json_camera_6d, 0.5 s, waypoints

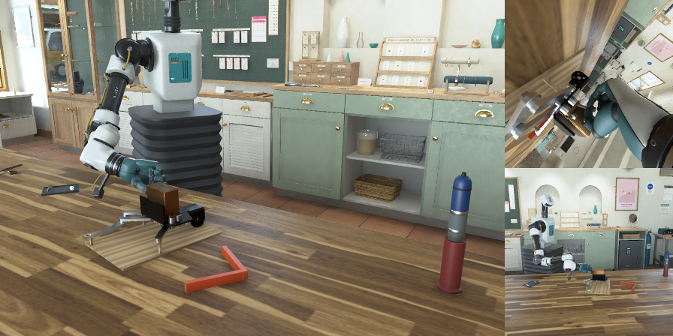R -241 67 1158, 58 40 -71, 75 8 66, 0, tips 18 39 106, 19 55 107, 7 45 63, -10 43 56, -22 41 51. Base. Camera 474, 0 -96 -27
{"arm": {"position": [-0.241, 0.067, 1.158], "rotation": [-0.320, 0.913, 0.252, 0.748, 0.080, 0.659], "gripper": 0.000, "thumb": [0.018, 0.039, 0.106], "index": [0.019, 0.055, 0.107], "middle": [0.007, 0.045, 0.063], "ring": [-0.010, 0.043, 0.056], "little": [-0.022, 0.041, 0.051]}, "base": [0.000, 0.000, 0.000]}

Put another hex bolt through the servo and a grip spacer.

{"arm": {"position": [-0.243, 0.068, 1.154], "rotation": [-0.251, 0.915, 0.317, 0.763, -0.015, 0.647], "gripper": 0.000, "thumb": [0.019, 0.045, 0.103], "index": [0.020, 0.051, 0.105], "middle": [0.007, 0.045, 0.063], "ring": [-0.011, 0.042, 0.057], "little": [-0.022, 0.041, 0.051]}, "base": [0.001, 0.000, 0.000]}
